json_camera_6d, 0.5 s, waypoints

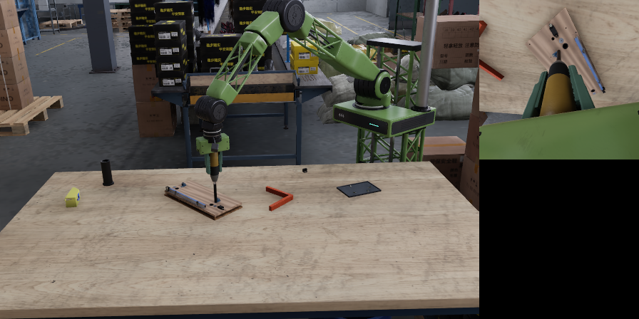R -94 47 1797, 2 92 38, -92 17 -36, 34. Base. Camera 845, -3 -93 -37
{"arm": {"position": [-0.094, 0.047, 1.797], "rotation": [0.397, 0.344, -0.851, -0.918, 0.173, -0.358], "gripper": 0.034}, "base": [0.000, 0.000, 0.000]}

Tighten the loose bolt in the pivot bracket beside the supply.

{"arm": {"position": [-0.094, 0.046, 1.797], "rotation": [0.396, 0.347, -0.850, -0.918, 0.172, -0.358], "gripper": 0.024}, "base": [0.000, 0.000, 0.000]}
